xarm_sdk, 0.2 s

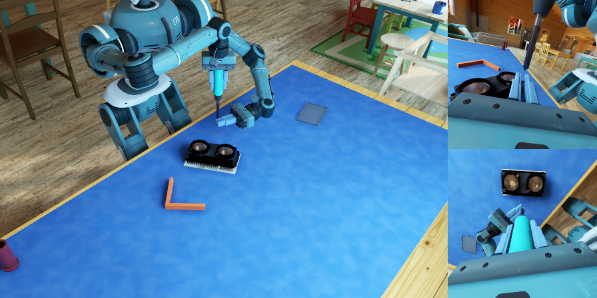R 371 24 279, 0 -1 -100, -69 -73 0, 33. L 373 29 115, -33 -94 0, -94 33 0, 6. Base. Camera 1230 -883 1056, -51 56 -65, 73 68 2
right.set_servo_cartesian([371.1, 23.6, 279.5, 179.7, -0.5, -43.5])
right.set_gripper_position(256)
left.set_servo_cartesian([373.0, 29.3, 115.4, 131.0, -89.8, -60.2])
left.set_gripper_position(46)
base.move(0.0, 0.0, 0.0)

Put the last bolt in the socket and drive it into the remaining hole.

right.set_servo_cartesian([371.1, 23.6, 278.5, 179.8, -0.5, -43.5])
right.set_gripper_position(0)
left.set_servo_cartesian([372.1, 29.0, 115.4, 153.3, -89.8, -82.4])
left.set_gripper_position(62)
base.move(0.0, -0.3, 0.0)
